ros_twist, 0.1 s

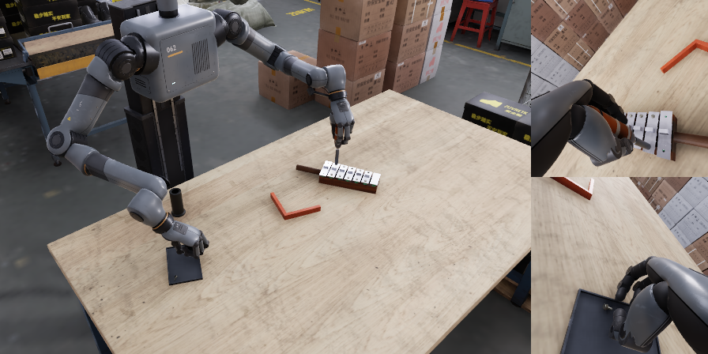R 459 -335 21, 1 3 -100, 81 58 2, 3, tips 17 33 107, 25 60 109, 6 44 75, -13 40 66. L 535 304 156, -1 3 -100, -87 50 2, 21, tips 17 -27 123, 25 -63 124, 6 -65 124, -14 -43 56. Base. Camera 1245 -892 991, -53 60 -59, 75 66 -1

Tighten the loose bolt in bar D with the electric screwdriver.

right_twist: {linear: {x: 0.000, y: 0.000, z: 0.000}, angular: {x: 0.00, y: 0.00, z: 0.00}}
right_gripper: {position: 0.003}
right_thumb: {thumb_x: 0.000, thumb_y: 0.000, thumb_z: 0.000}
right_index: {index_x: 0.000, index_y: 0.000, index_z: 0.000}
right_middle: {middle_x: 0.000, middle_y: 0.000, middle_z: 0.000}
right_ring: {ring_x: 0.000, ring_y: 0.000, ring_z: 0.000}
left_twist: {linear: {x: 0.003, y: -0.001, z: -0.008}, angular: {x: 0.00, y: 0.00, z: 0.00}}
left_gripper: {position: 0.006}
left_thumb: {thumb_x: 0.000, thumb_y: 0.000, thumb_z: 0.000}
left_index: {index_x: 0.000, index_y: 0.000, index_z: 0.000}
left_middle: {middle_x: 0.000, middle_y: 0.000, middle_z: 0.000}
left_ring: {ring_x: 0.000, ring_y: 0.000, ring_z: 0.000}
cmd_vel: {linear: {x: 0.000, y: 0.000}, angular: {z: 0.00}}
